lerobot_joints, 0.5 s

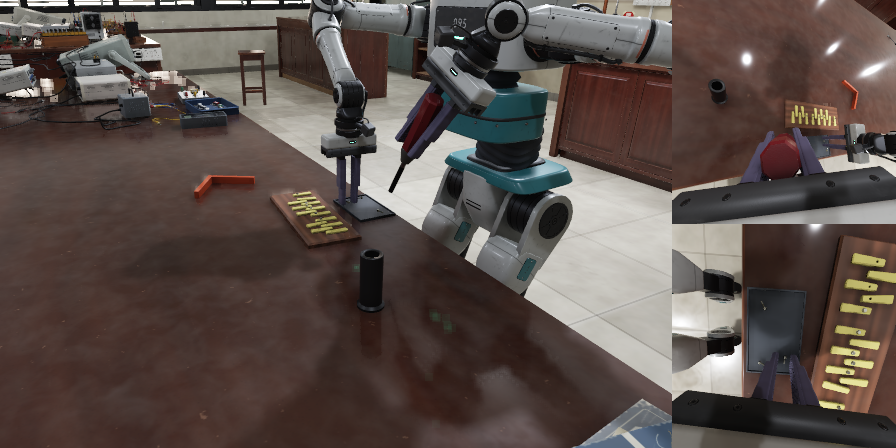R joints 98 14 -126 99 -87 56 -3, 408 -57 16, 0 -1 -100, 100 -8 0, 21. L joints 82 81 -73 121 -80 66 -132, 447 263 238, 35 -42 -83, 8 -88 48, 33. Torso joints 346. Base. Camera 973 1037 489, -40 -82 -40, -90 44 0
{"right_j1.pos": 98.2, "right_j2.pos": 13.7, "right_j3.pos": -125.6, "right_j4.pos": 99.4, "right_j5.pos": -86.8, "right_j6.pos": 56.1, "right_j7.pos": -3.4, "right_grip.pos": 16, "left_j1.pos": 82.0, "left_j2.pos": 81.4, "left_j3.pos": -72.6, "left_j4.pos": 121.0, "left_j5.pos": -79.8, "left_j6.pos": 66.0, "left_j7.pos": -131.6, "left_grip.pos": 26, "t1.pos": 346.3, "forward.pos": 0.0, "left.pos": 0.0, "turn_left.pos": 0.0}

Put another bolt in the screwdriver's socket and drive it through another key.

{"right_j1.pos": 99.2, "right_j2.pos": 14.5, "right_j3.pos": -125.1, "right_j4.pos": 100.4, "right_j5.pos": -86.2, "right_j6.pos": 56.7, "right_j7.pos": -3.6, "right_grip.pos": 9, "left_j1.pos": 82.1, "left_j2.pos": 81.5, "left_j3.pos": -72.5, "left_j4.pos": 121.0, "left_j5.pos": -79.7, "left_j6.pos": 66.1, "left_j7.pos": -131.5, "left_grip.pos": 0, "t1.pos": 346.5, "forward.pos": 0.0, "left.pos": 0.1, "turn_left.pos": 0.0}
